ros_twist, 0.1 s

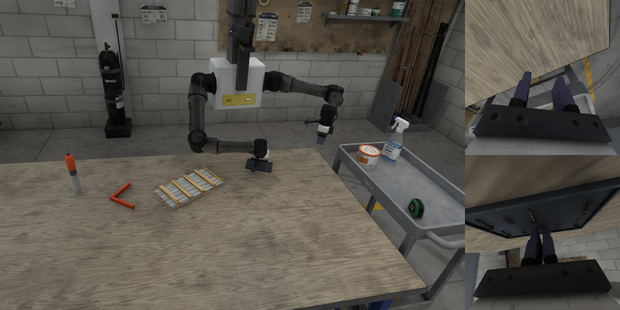R 388 51 28, -51 28 -82, -47 -88 -1, 6. L 465 371 169, 0 0 -100, -73 68 0, 39. Base. Camera 1700 -562 969, -80 27 -54, 28 96 6

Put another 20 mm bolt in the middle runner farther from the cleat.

right_twist: {linear: {x: 0.049, y: -0.078, z: 0.056}, angular: {x: -0.27, y: -0.11, z: -0.20}}
right_gripper: {position: 0.005}
left_twist: {linear: {x: 0.000, y: 0.000, z: 0.000}, angular: {x: 0.00, y: 0.00, z: 0.00}}
left_gripper: {position: 0.039}
cmd_vel: {linear: {x: 0.000, y: 0.000}, angular: {z: 0.00}}
